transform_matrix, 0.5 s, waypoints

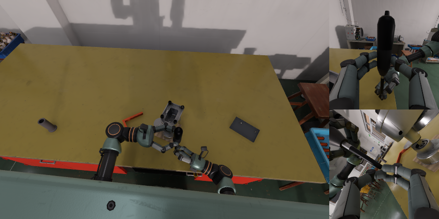R 337 -18 119, 39 92 8, 59 -18 -79, 0, tips 0 -4 128, 12 4 130, -12 4 130. L 339 -14 253, 0 -100 0, -100 0 0, 26, tips 0 21 145, 12 -22 146, -12 -22 146. Base. Camera 121 7 799, 54 5 -84, 10 -100 0
right matrix: 0.710 0.586 0.390 0.337 -0.355 -0.181 0.917 -0.018 0.608 -0.790 0.079 0.119; gripper: 0.000; thumb: 0.000 -0.004 0.128; index: 0.012 0.004 0.130; middle: -0.012 0.004 0.130
left matrix: 0.003 -1.000 0.000 0.339 -0.005 0.000 -1.000 -0.014 1.000 0.003 -0.005 0.253; gripper: 0.026; thumb: 0.000 0.021 0.145; index: 0.012 -0.022 0.146; middle: -0.012 -0.022 0.146
base: 0.000 0.000 0.000

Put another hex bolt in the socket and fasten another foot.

right matrix: 0.708 0.589 0.390 0.337 -0.355 -0.181 0.917 -0.019 0.611 -0.788 0.081 0.114; thumb: 0.000 -0.003 0.128; index: 0.012 0.003 0.129; middle: -0.012 0.003 0.129
left matrix: 0.003 -1.000 0.000 0.339 -0.004 0.000 -1.000 -0.014 1.000 0.003 -0.004 0.253; gripper: 0.011; thumb: 0.000 0.000 0.136; index: 0.012 -0.002 0.138; middle: -0.012 -0.006 0.140
